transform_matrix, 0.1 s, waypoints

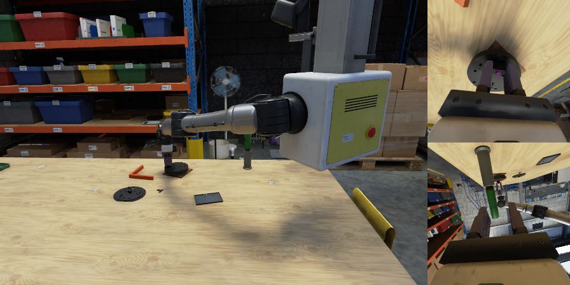R 434 -169 166, 38 82 -43, -91 42 0, 38. L 698 330 64, 1 1 -100, 92 -38 1, 25. Base. Camera -554 770 583, 83 -47 -31, -50 -86 -3
right matrix: -0.176 -0.907 0.384 0.434 -0.387 0.422 0.820 -0.169 -0.905 -0.004 -0.425 0.166; gripper: 0.038
left matrix: 0.380 0.925 0.009 0.698 0.925 -0.380 0.006 0.330 0.009 0.006 -1.000 0.064; gripper: 0.025
base: 0.000 0.000 0.000

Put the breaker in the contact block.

right matrix: -0.178 -0.905 0.386 0.434 -0.391 0.424 0.817 -0.169 -0.903 -0.006 -0.430 0.166
left matrix: 0.382 0.924 -0.003 0.694 0.924 -0.382 0.009 0.329 0.007 -0.006 -1.000 0.062; gripper: 0.000
